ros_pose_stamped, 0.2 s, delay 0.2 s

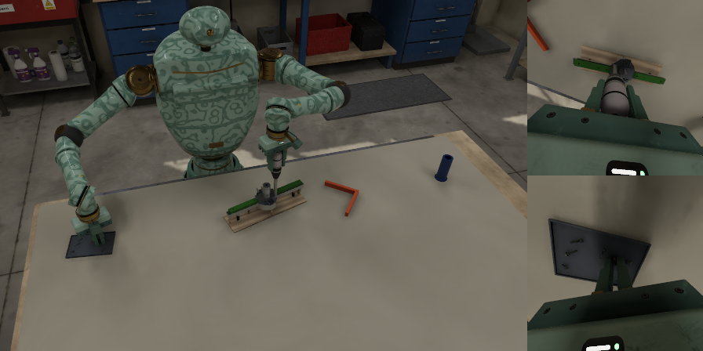R 487 -467 15, 0 0 -100, -32 95 0, 9. L 491 146 215, 0 -1 -100, 26 -97 1, 36. Base. Camera 1556 -194 1159, -72 20 -66, 27 96 0
right_pose: {position: {x: 0.4874, y: -0.4670, z: 0.0150}, orientation: {x: -0.161, y: 0.987, z: -0.001, w: 0.002}}
right_gripper: {position: 0.0088}
left_pose: {position: {x: 0.4913, y: 0.1464, z: 0.2147}, orientation: {x: 0.992, y: 0.129, z: 0.000, w: 0.003}}
left_gripper: {position: 0.0360}
base: {forward: 0.0000, left: 0.0000, turn_left: 0.000}

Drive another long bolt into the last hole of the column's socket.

right_pose: {position: {x: 0.4877, y: -0.4670, z: 0.0146}, orientation: {x: -0.161, y: 0.987, z: -0.001, w: 0.002}}
right_gripper: {position: 0.0000}
left_pose: {position: {x: 0.4909, y: 0.1466, z: 0.2105}, orientation: {x: 0.992, y: 0.128, z: -0.003, w: 0.000}}
left_gripper: {position: 0.0263}
